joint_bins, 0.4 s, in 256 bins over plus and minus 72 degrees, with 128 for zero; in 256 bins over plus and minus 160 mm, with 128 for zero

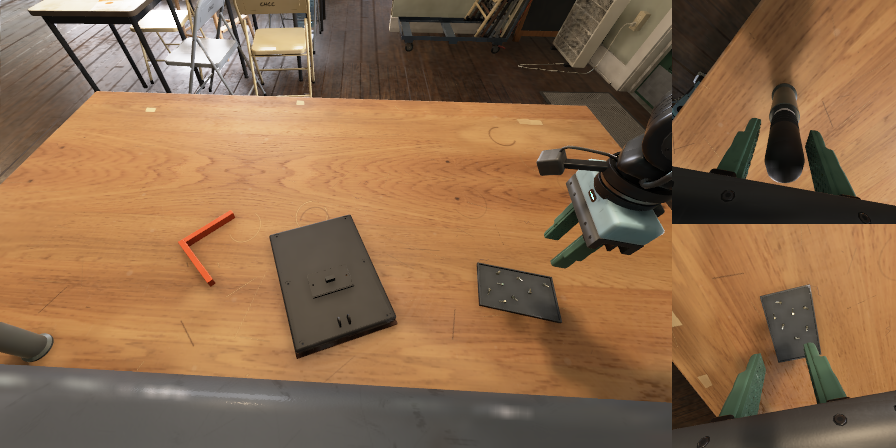R joints 112 67 -84 120 -90 93 -27, 426 -320 181, -1 0 -100, 98 -18 -1, 40. L joints 130 112 -102 121 -94 93 -50, 277 548 160, 0 0 -100, 87 50 0, 47. Torso joints 411. Base. Head 3 54. Camera 184 4 547, 59 3 -81, 5 -100 0

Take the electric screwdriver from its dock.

123 128 130 127 126 128 128 94 125 127 120 126 124 119 128 96 133 128 128 128 128 128
